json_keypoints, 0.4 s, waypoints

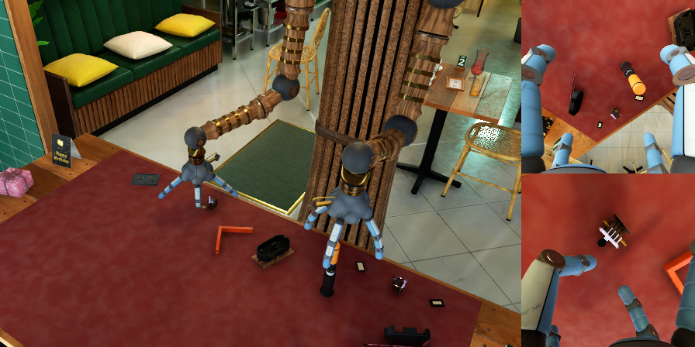R 477 -423 80, 0 0 -100, 81 59 0, 57, tips 0 -39 179, 146 0 158, 0 38 179, -146 0 158. L 639 227 328, 0 0 -100, 0 -100 0, 195, tips 0 110 179, 110 0 179, 0 -110 179, -110 0 179. Base. Camera 1633 504 1267, -71 -40 -58, -51 86 4
{"right": {"points": [477.3, -422.9, 199.6, 445.6, -445.4, 79.7, 507.9, -399.6, 79.6], "thumb": [0.0, -38.6, 179.2], "index": [145.6, -0.1, 157.7], "middle": [0.0, 38.4, 178.9], "ring": [-145.6, -0.1, 157.7]}, "left": {"points": [638.8, 227.1, 447.6, 638.5, 119.7, 327.4, 638.6, 335.1, 327.9], "thumb": [0.0, 109.8, 178.8], "index": [109.9, 0.0, 178.8], "middle": [0.0, -109.9, 178.8], "ring": [-109.8, 0.0, 178.8]}, "base": [0.0, 0.0, 0.000]}

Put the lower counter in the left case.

{"right": {"points": [481.3, -431.9, 185.4, 450.0, -454.3, 65.2, 513.1, -408.8, 65.5], "thumb": [0.0, -38.7, 179.2], "index": [145.9, -0.1, 157.4], "middle": [0.0, 38.7, 179.0], "ring": [-145.9, -0.1, 157.4]}, "left": {"points": [638.9, 227.1, 447.7, 638.6, 119.7, 327.4, 638.6, 335.1, 328.0]}, "base": [-0.2, -0.2, 0.000]}
